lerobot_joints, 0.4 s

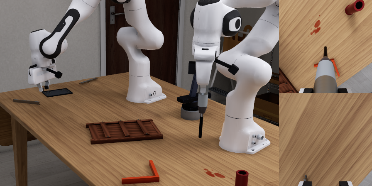R joints 32 23 -45 132 37 40 15, 558 -471 114, -2 12 -99, 83 56 5, 34. L joints 4 -39 -23 150 -16 68 -53, 386 490 344, -1 0 -100, 71 70 -1, 32. Camera 1359 1529 774, -54 -78 -31, -83 56 2
{"right_j1.pos": 32.1, "right_j2.pos": 23.3, "right_j3.pos": -44.7, "right_j4.pos": 131.6, "right_j5.pos": 36.9, "right_j6.pos": 40.2, "right_j7.pos": 15.0, "right_grip.pos": 43, "left_j1.pos": 4.4, "left_j2.pos": -39.4, "left_j3.pos": -23.5, "left_j4.pos": 150.5, "left_j5.pos": -16.0, "left_j6.pos": 67.6, "left_j7.pos": -53.1, "left_grip.pos": 40}

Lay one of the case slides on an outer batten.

{"right_j1.pos": 22.7, "right_j2.pos": 31.1, "right_j3.pos": -44.1, "right_j4.pos": 122.9, "right_j5.pos": 37.0, "right_j6.pos": 41.0, "right_j7.pos": 3.7, "right_grip.pos": 43, "left_j1.pos": 0.3, "left_j2.pos": -35.3, "left_j3.pos": -32.9, "left_j4.pos": 146.4, "left_j5.pos": -20.8, "left_j6.pos": 66.1, "left_j7.pos": -63.7, "left_grip.pos": 0}
